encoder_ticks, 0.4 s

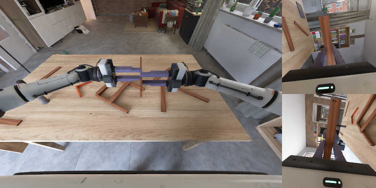R joints 67 50 -83 96 -7 45 -13, 468 -8 300, 0 100 0, 0 0 -100, 35. L joints 69 45 -85 87 -5 48 -13, 500 7 300, 0 -100 0, 0 0 100, 35. Torso joints 372. Base. Head 0 50. Camera 147 0 577, 64 0 -77, 0 -100 0
2811,2616,1103,3136,1972,2555,1903,35,2838,2563,1084,3035,1990,2599,1898,35,372,0,0,2048,2047,2617

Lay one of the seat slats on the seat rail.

2805,2615,1106,3134,1976,2558,1897,52,2839,2563,1084,3036,1990,2599,1897,0,372,0,0,2048,2047,2618
